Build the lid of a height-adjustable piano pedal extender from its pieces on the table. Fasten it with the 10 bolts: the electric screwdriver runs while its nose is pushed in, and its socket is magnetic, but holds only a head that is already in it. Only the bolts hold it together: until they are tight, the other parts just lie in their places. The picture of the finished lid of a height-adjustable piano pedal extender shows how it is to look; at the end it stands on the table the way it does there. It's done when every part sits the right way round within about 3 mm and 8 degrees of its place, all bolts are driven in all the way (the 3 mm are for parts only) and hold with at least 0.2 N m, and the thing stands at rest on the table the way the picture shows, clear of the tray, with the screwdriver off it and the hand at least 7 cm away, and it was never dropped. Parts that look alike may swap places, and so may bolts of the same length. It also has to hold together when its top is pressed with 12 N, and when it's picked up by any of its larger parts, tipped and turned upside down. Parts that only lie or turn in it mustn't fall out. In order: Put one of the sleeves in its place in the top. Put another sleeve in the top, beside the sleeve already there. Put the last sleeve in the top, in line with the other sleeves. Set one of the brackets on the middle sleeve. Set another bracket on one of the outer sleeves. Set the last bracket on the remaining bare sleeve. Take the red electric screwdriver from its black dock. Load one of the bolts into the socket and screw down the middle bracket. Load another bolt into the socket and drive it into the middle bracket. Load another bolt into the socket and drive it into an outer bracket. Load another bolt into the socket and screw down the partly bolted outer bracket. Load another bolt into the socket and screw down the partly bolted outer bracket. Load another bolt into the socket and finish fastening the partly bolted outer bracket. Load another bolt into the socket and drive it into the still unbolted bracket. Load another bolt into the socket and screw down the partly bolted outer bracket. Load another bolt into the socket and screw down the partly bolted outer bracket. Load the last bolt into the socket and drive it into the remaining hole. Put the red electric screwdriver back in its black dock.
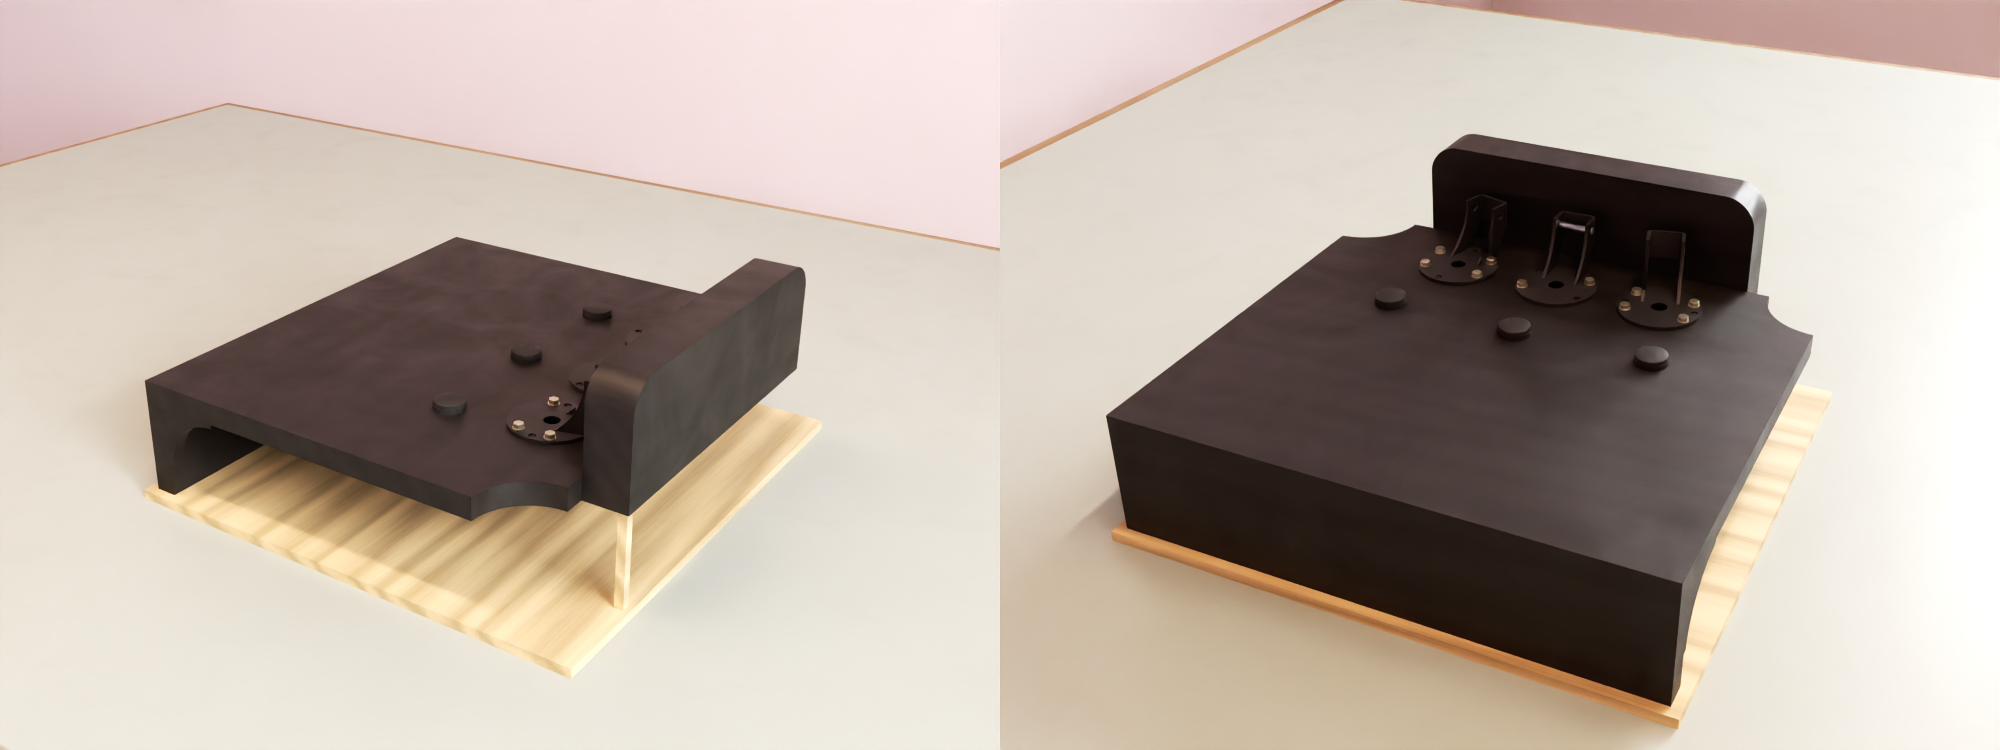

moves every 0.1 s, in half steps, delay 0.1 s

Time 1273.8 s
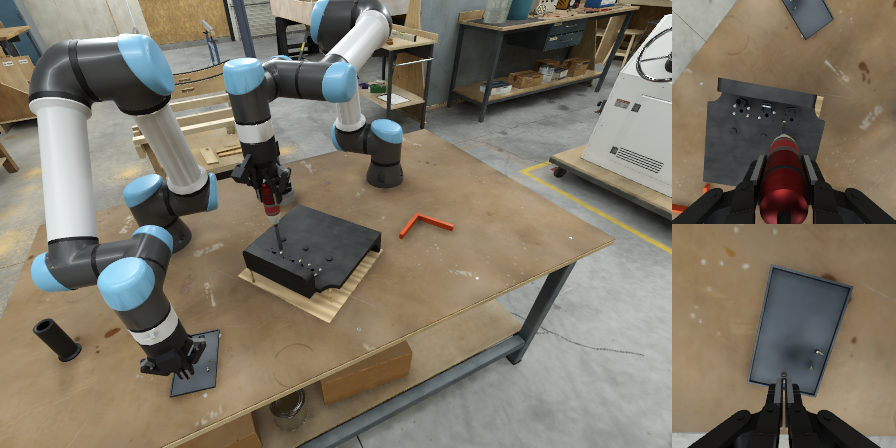C539 R411669339502600501590498543002 L453611419500600499407500538037

R512492514528518497500 L512446470500510500500
R513494517532520498500 L526446447500518500500
R513494517534520499500 L534448427500524500500
R516496516535520497500 L533454414502528501500
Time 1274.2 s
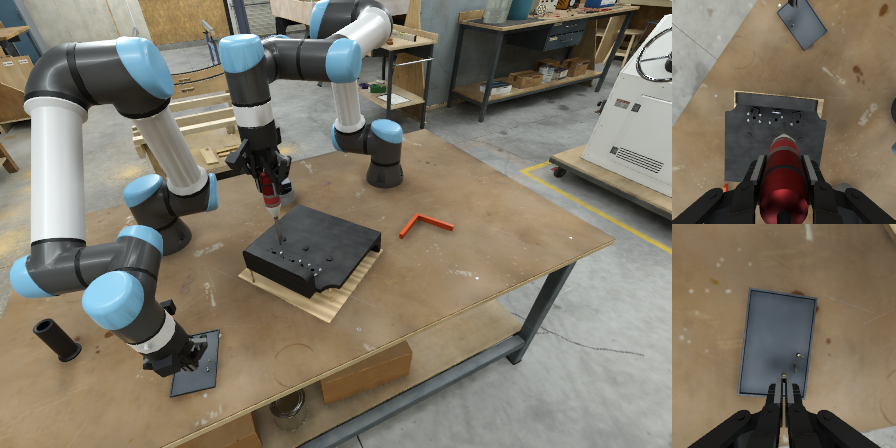C539 R414667343505597522595489528002 L457600409500600499413500549037

R516496516535522497500 L521462404500532500500
R514496515535522497500 L504480404500534500500
R514494515535522497500 L486498407500534500500
R515496513535520497500 L467520413500534500500
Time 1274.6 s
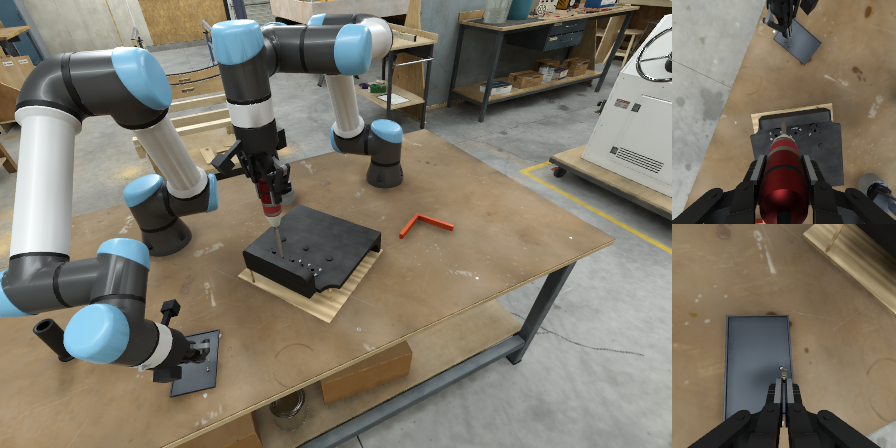C539 R417666346512589544598482509002 L459595388499600500428499569037

R515494513535520497500 L452534421498534499500
R516496514535522497500 L441548436498530499500
R516494514535522497500 L438552450500526500500
R516494516535522497500 L444552460499520502500
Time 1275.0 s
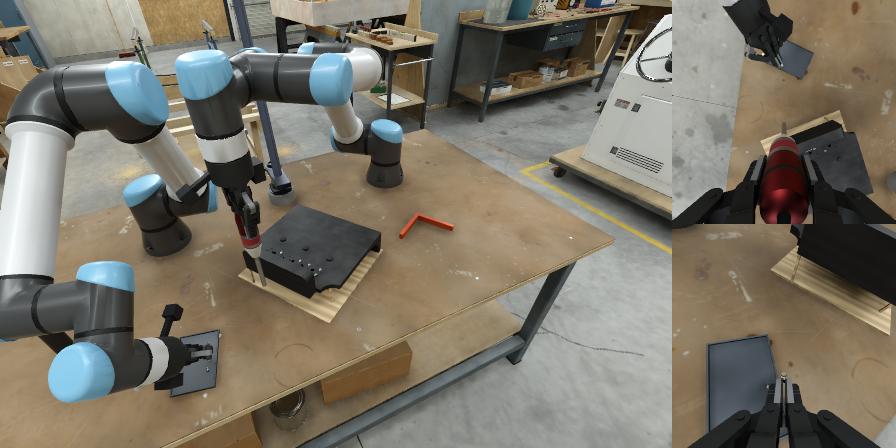C539 R421664349522576562598481489002 L447605374500600501445500584037

R516492516535522495500 L453542470499516502500
R516494514535520495500 L466528481497512501500
R517494512535520497500 L480516489
R516494514535522497500 L491504497500502500500
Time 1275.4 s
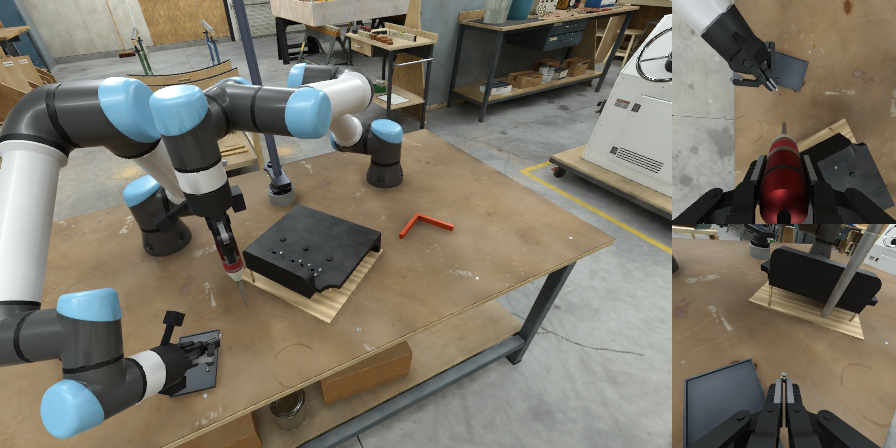C539 R424663353534558574594484470002 L439612369499600500453500588037

R515494511535522497500
R513494513533522496500
R513492513533522496500
R515492511535522497500
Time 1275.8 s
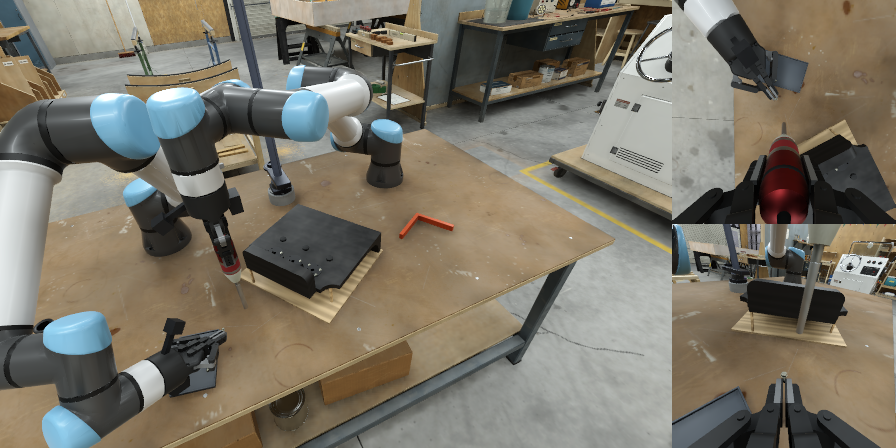C539 R427661355547538579587492452002 L439612369499600500453499588037

R520494517532518498500
R525494532524514497500
R529494539513510498500
R526496536507504498500
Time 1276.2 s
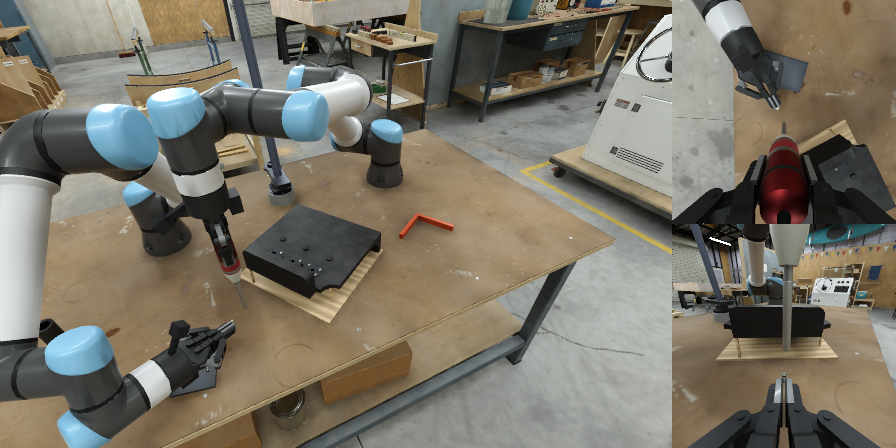C539 R433660361557523579581500442002 L439612369499600500453499588037

R517498525
R509498511500500500500
hold
R500500500
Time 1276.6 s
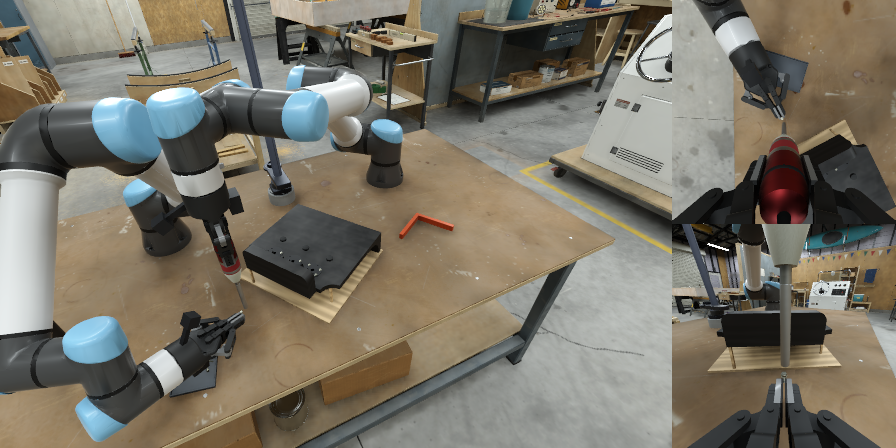C539 R435659365557522579581500442002 L439612369499600500453499588037

hold
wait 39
R500500500500500500508
R501502503503500499500
R504506506505500497500
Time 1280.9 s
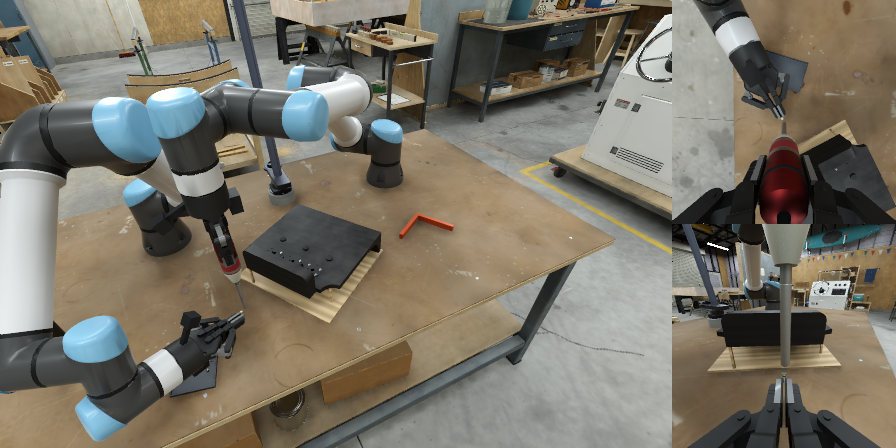C539 R435660365557522579581500442002 L439612369499600500453499588037

R508506509511500493500
R508504507516500489500
R504502506517500487500
R503500505517500487500
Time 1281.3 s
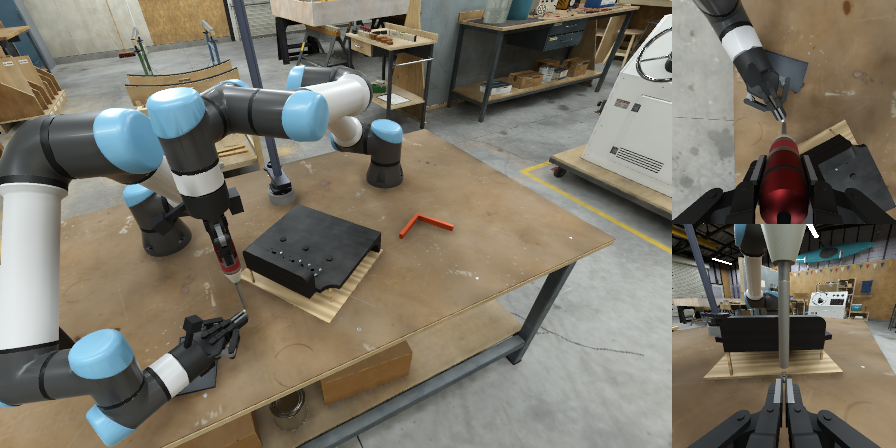C539 R437661366558510581581500442003 L439612369499600500453499588037

R503500503514500490500
R503500503511500493500
R501500503508500496500
R500498500
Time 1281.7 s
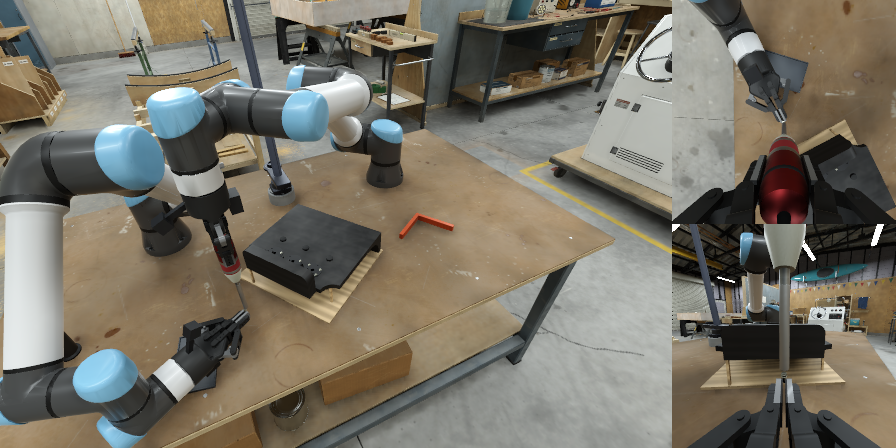C539 R437660367558500581581501442003 L439612369499600500453499588037

R500496500
R502496501
R502496501
R500496500
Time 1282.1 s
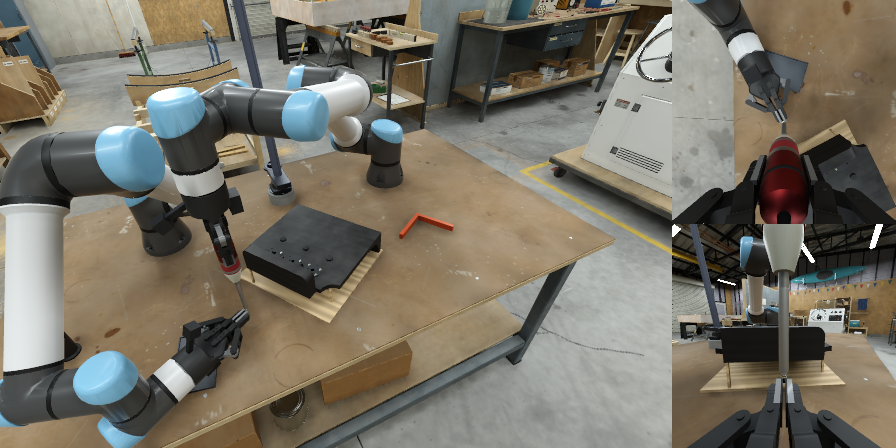C539 R438660367558500581581501442003 L439612369499600500453500588037

R500494500
R500494500
R500496500
hold
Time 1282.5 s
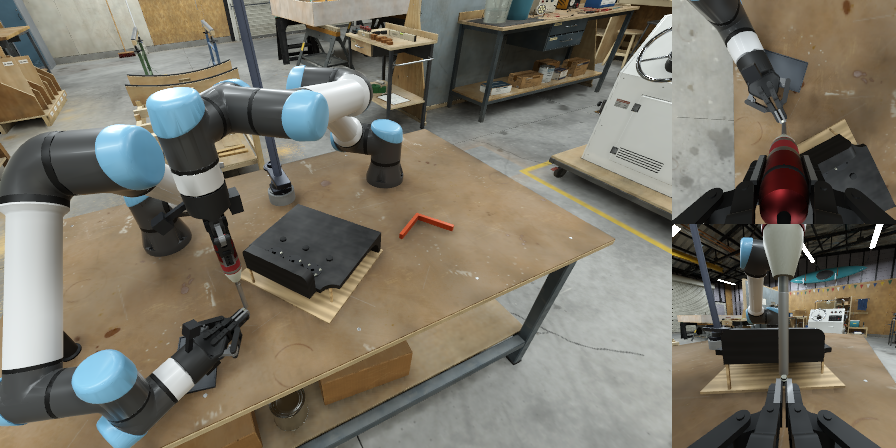C539 R437659367558500581581501442003 L439612369500600500453499588037

hold
hold
hold
hold
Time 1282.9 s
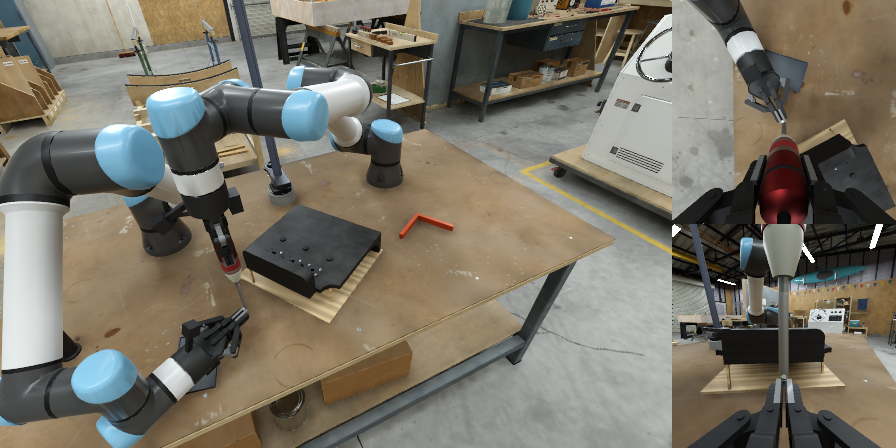C539 R437659367558500581581501442003 L439612369500600501453499588037

hold
hold
hold
hold
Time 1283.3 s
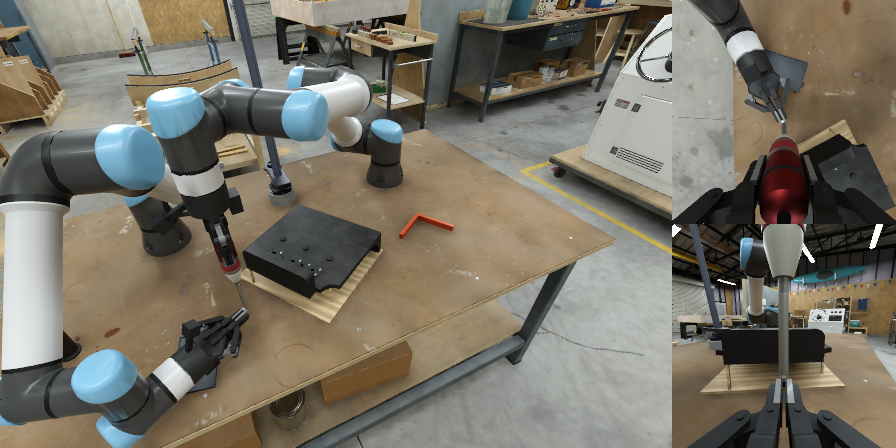C539 R437659367558500581581501442003 L439612369500600501453499588037

hold
hold
hold
hold
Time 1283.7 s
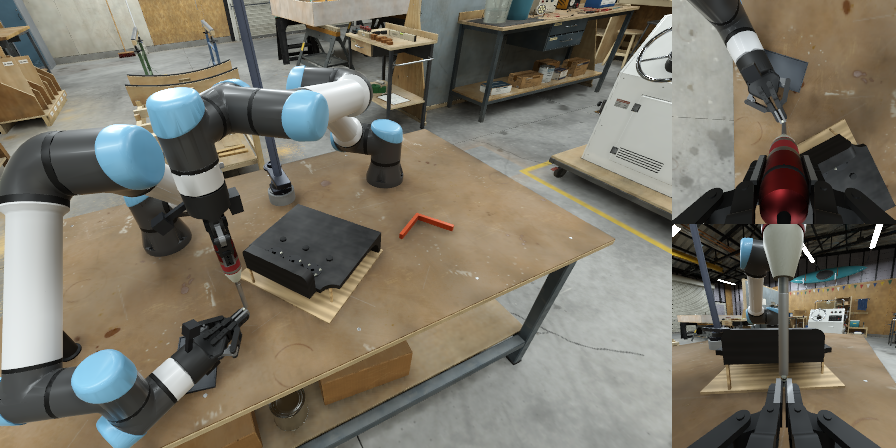C539 R437659367558500581581501442003 L439612369500600501453499588037

hold
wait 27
R500498500
R500496500
hold
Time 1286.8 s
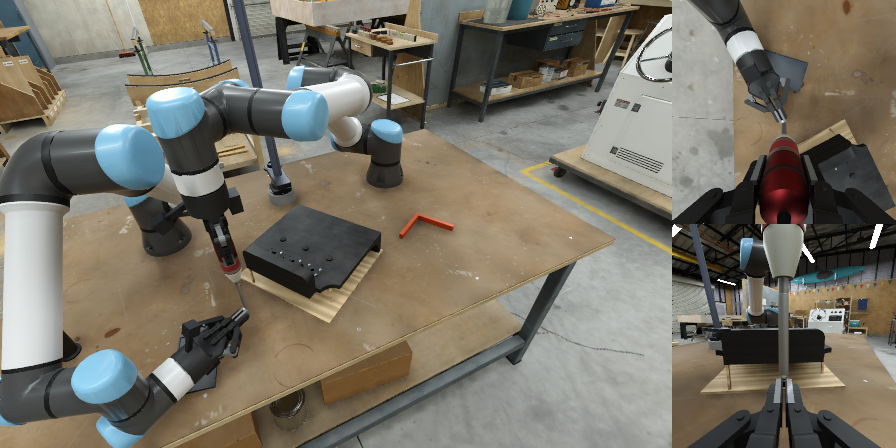C539 R437659367558500581581501442003 L439612369500600501453499588037

hold
hold
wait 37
R500498500500500500497
R503498503
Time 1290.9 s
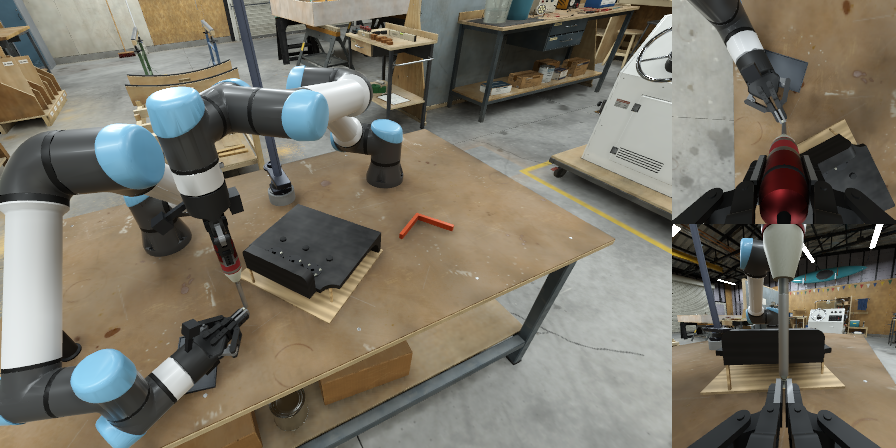C539 R437658367558500581581501442003 L439612369500600501453499588037

R507498504
R501498503
R491496501
R491496503
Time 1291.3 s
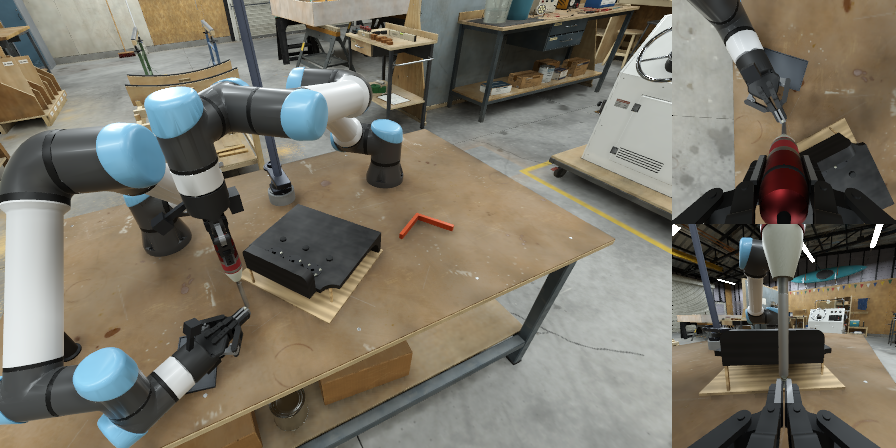C539 R438658367558500581581501442002 L439612370500600501453499588037

R498498506
R505498504 L501502498498492499500
R510498501 L499502497498484499500
R511496499 L499502497497466501500
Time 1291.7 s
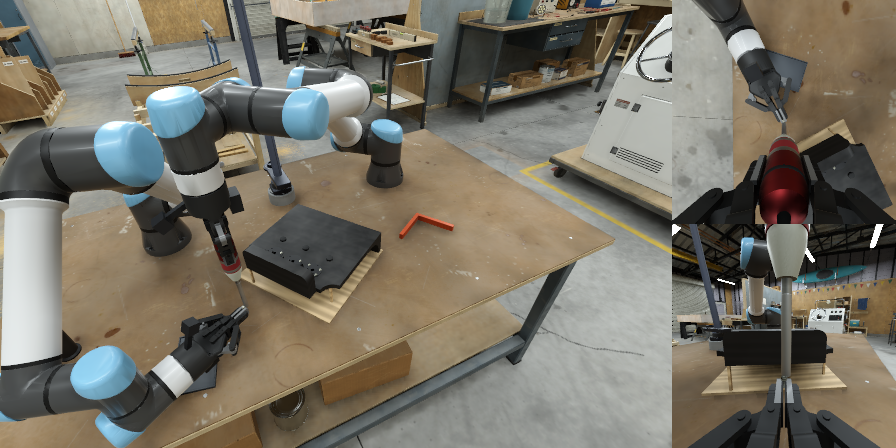C539 R437658368558500581581501442002 L439612370500600501450499587037

L497502497497450503500
R496496501 L497500497497440503500
R487496500 L497504497497436503500
R493494502 L499502497497434501500
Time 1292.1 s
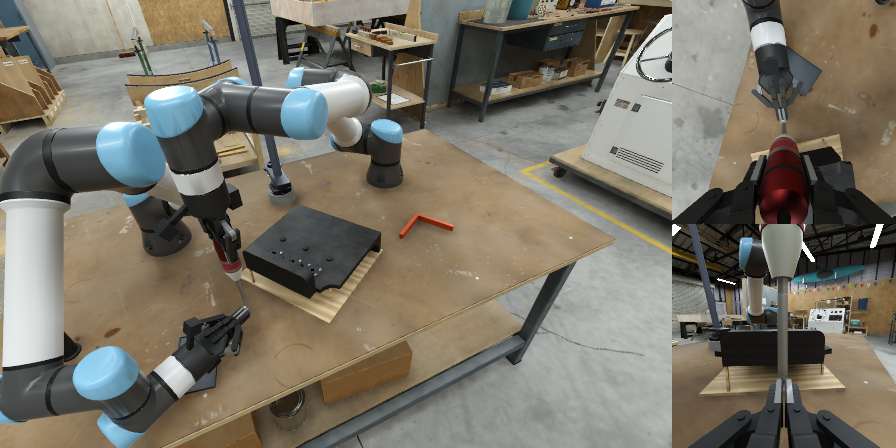C539 R437658368558500581581501442002 L439612370500600501422499562037

L501502498498434499500
R503496503 L499502497498434499500
L499502497497434501500
R499498502 L499504497497436501500
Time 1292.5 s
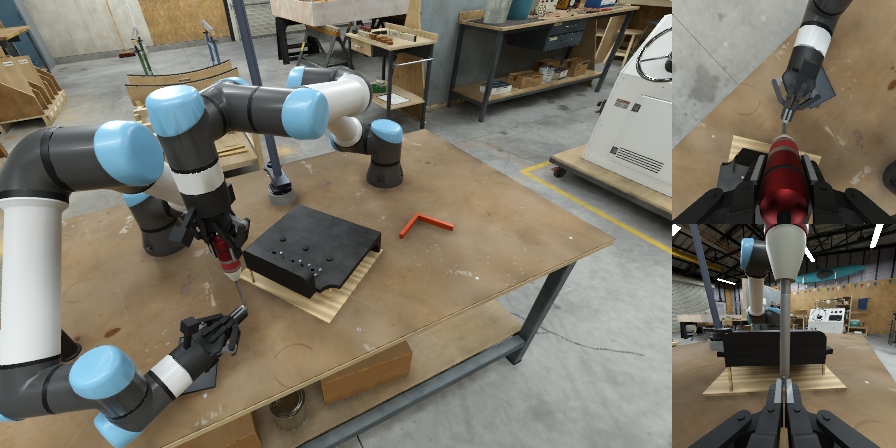C539 R437657368558500581581501442002 L439611370500600501402500518037

L497504497497438501500
hold
L499504497497498501500
L499504497497518501500
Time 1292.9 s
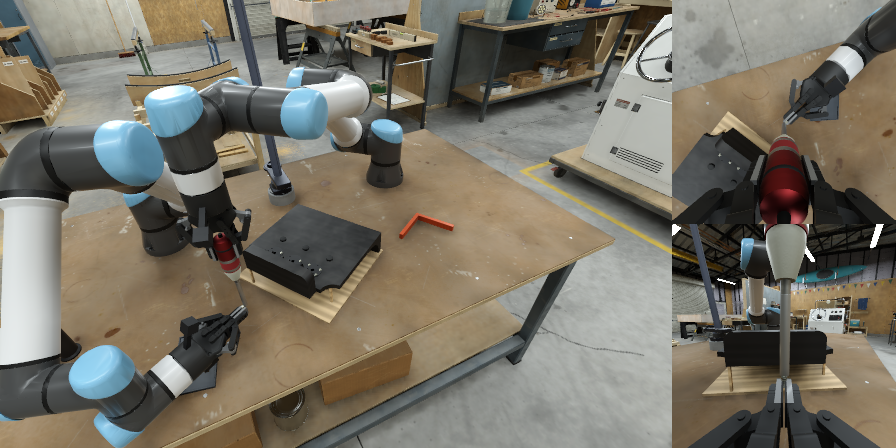C539 R437658368558500581581501442002 L439612370500600501401500485037

L497504497497522501500
L499504497497520501500
R502500501 L498504499497516501500
hold
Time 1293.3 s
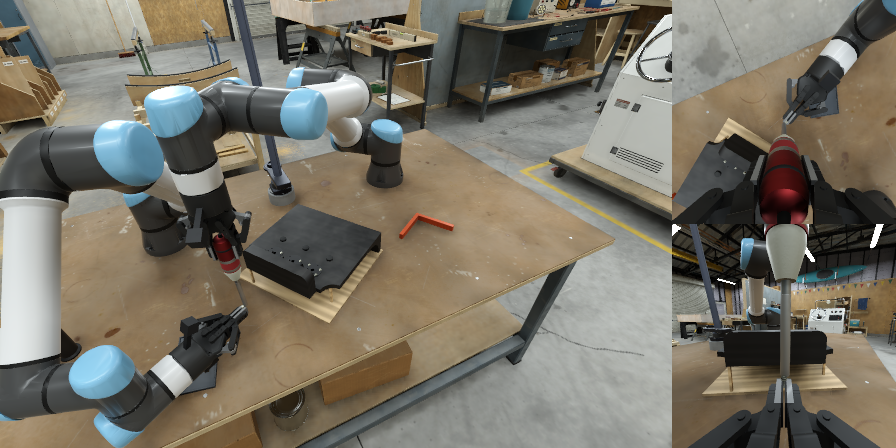C539 R437658368558501581581501442002 L439612370500600501400500499037

R501500503
hold
L499502497
R502498501
hold
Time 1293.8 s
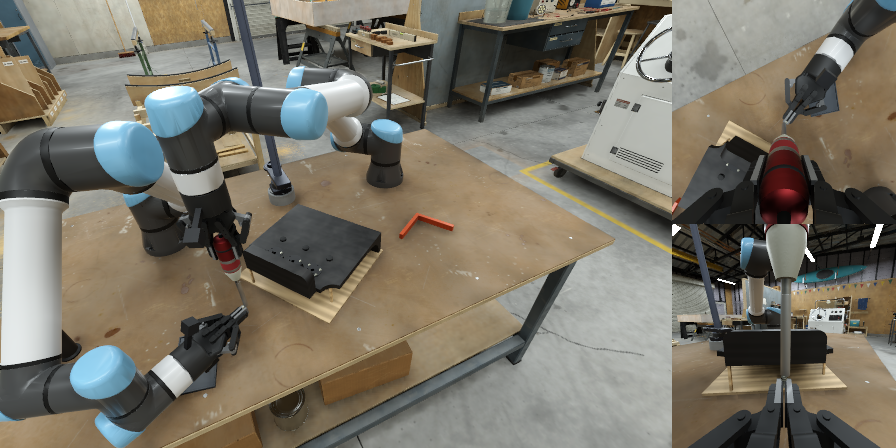C539 R437658368558500581581501442002 L439612370500600501400500502037

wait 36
R501500504
R500502506
R501500498
R501500490
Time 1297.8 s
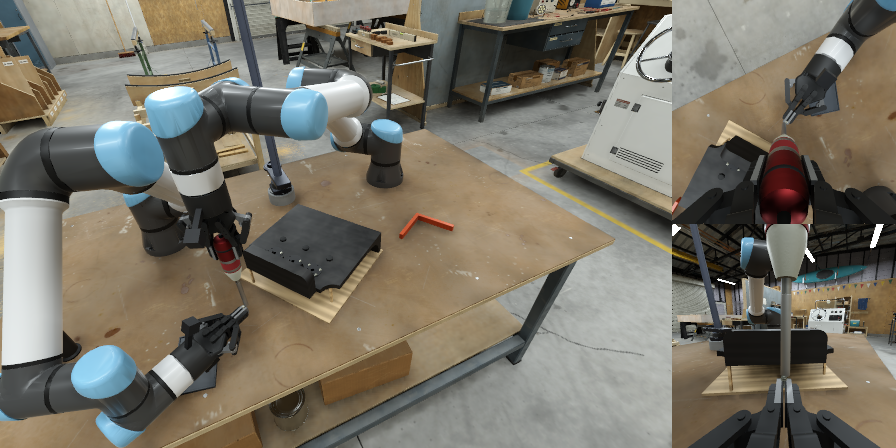C539 R437658368558500581581501442002 L439612370500600502400500502037

R503500491
R505498497 L498498499499502502500
R502496507 L500498500499508502500
R498498512 L500498500499516502500
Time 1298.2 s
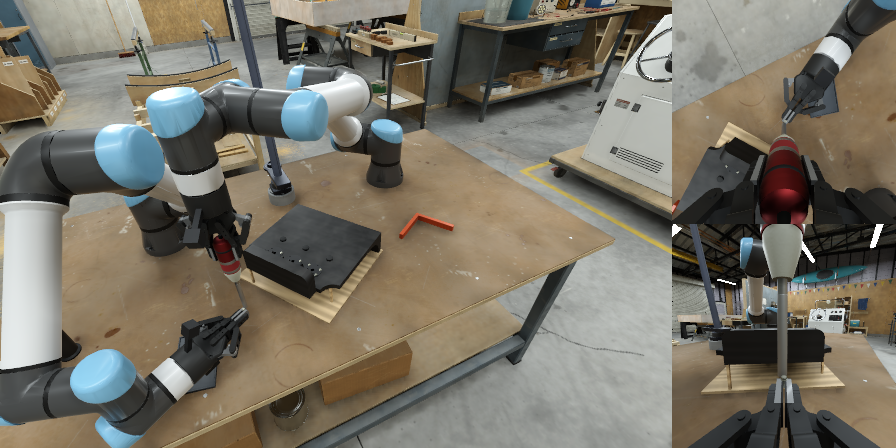C539 R437658367558500581581501442002 L439612370500600500400500503037

R497498509 L501498498497534501500
R496496505 L499498496496552501500
R501496498 L499498496496560501500
R506498489 L497500495496562501500
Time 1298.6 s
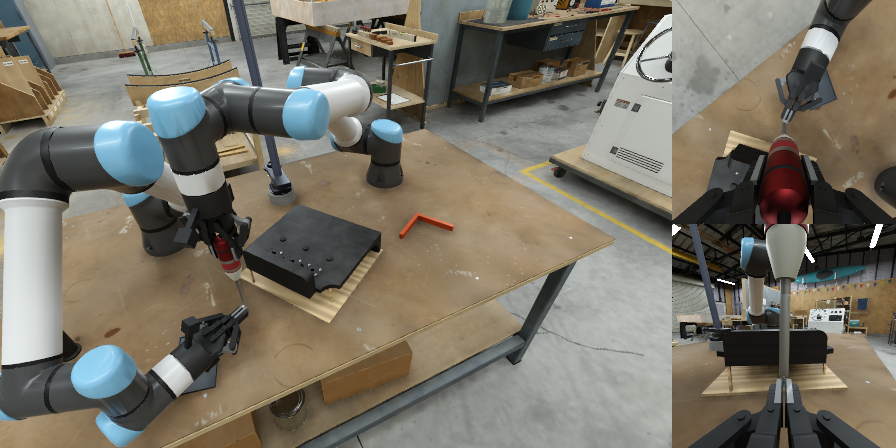C539 R437658368559500581581501441002 L439612370499600502405499532037

R504498493 L497502497496566501500
R503498503 L498502499498566499500
L500500500500564500500
L499502497499564502500
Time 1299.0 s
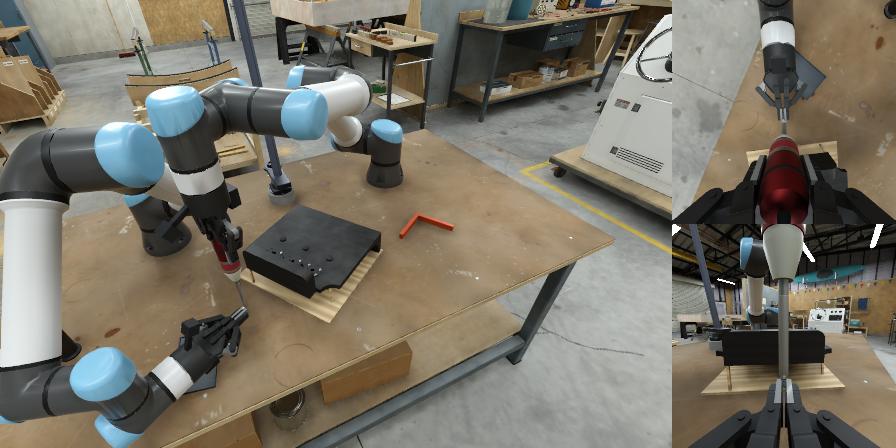C539 R438658368558500581581501442002 L439612370500600501431500573037

L499500497497564501500
R502498501 L499502497497560501500
R504496501
L498502499499500504500
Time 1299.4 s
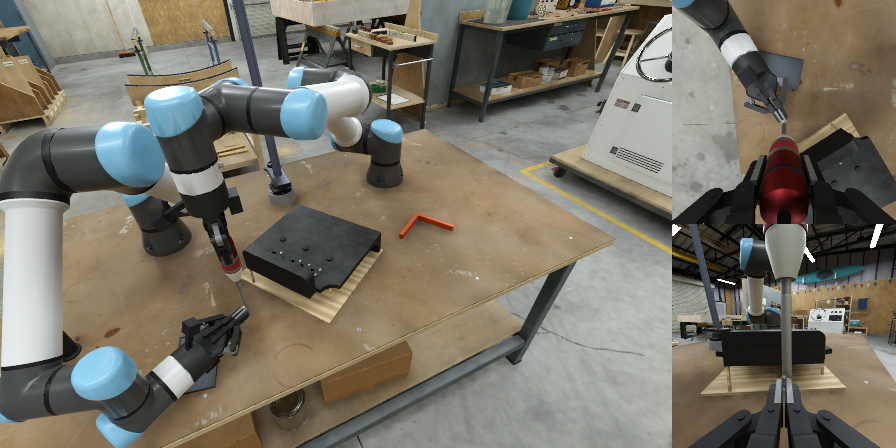C539 R438658368558500581581501442002 L439612369501600500469500595037

L498502499499484504500
L498504499499478504500
L498504499499478504500
R501498503 L498502499499482504500
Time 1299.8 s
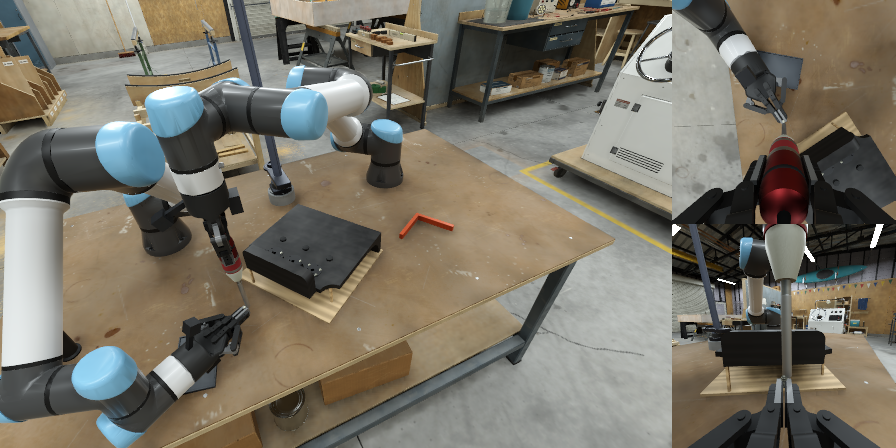C539 R438658368558500581581501442002 L440612370501600500459500591037

hold
hold
R502498501
hold
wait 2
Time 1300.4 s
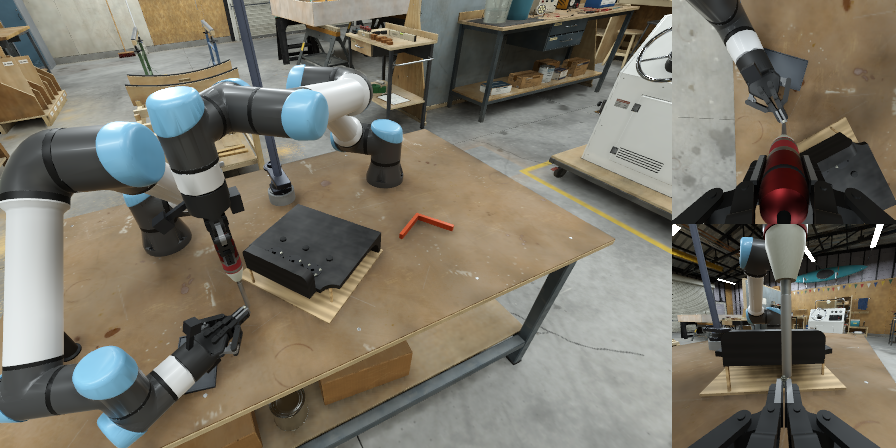C539 R438658368558500581581501442002 L440612370501600500454500589037

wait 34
R502498501
R506500500
hold
R496500501 L496502499499498504500
R489498501
R491498501
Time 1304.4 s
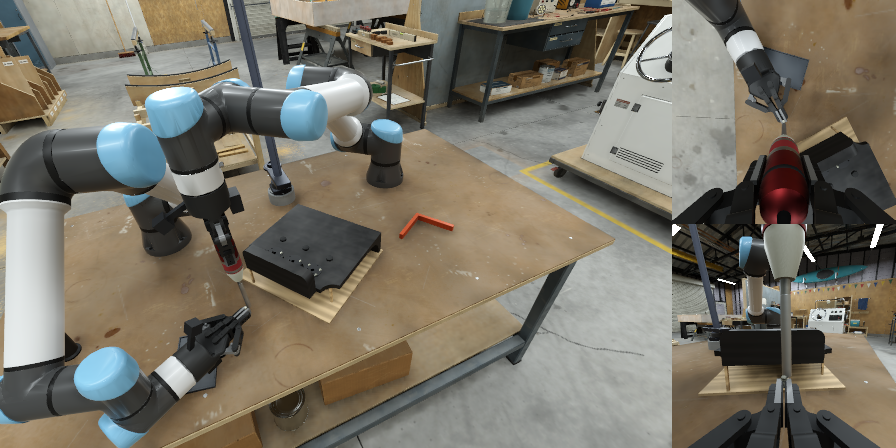C539 R437658368558500581581501442002 L439612370500600500454500589037

R499496502 L501500498499496502500
R508496501 L499500497500488500500
R513496500 L498500499500476500500
R511496499 L498502499499460502500
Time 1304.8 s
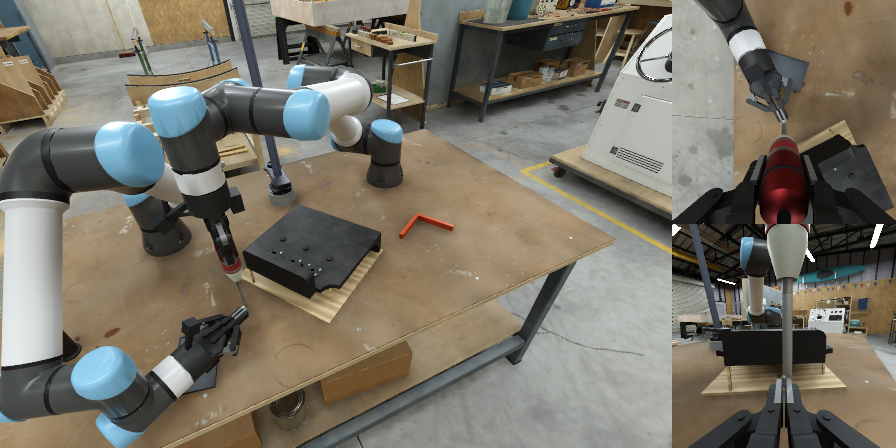C539 R438658368558500581581501442002 L440612370500600501448500586037

R503496499 L496502499499444504500
R490496499 L496502499499436504500
R485496499 L496500499499436504500
R495496503 L500500500501434503500
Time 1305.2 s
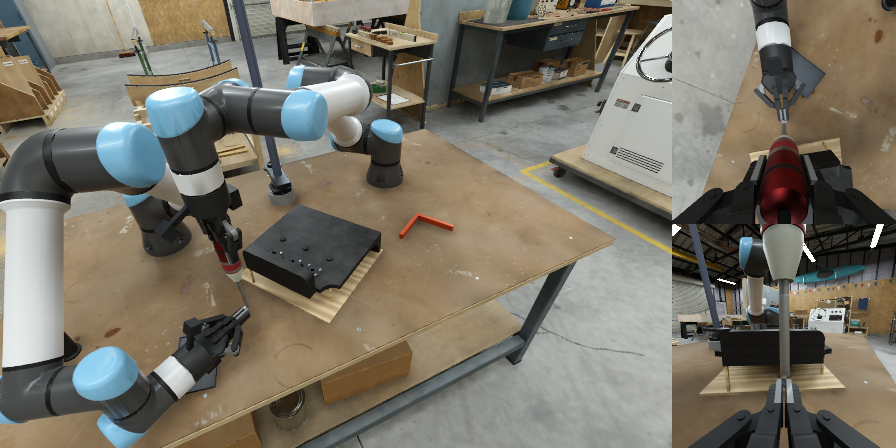C539 R437658367558500581581501442002 L439612369500600500419500558037

R503498503 L500502500502434501500
L500502500500434500500
R499498502 L498502499500434500500
R497498501 L499502497499434502500
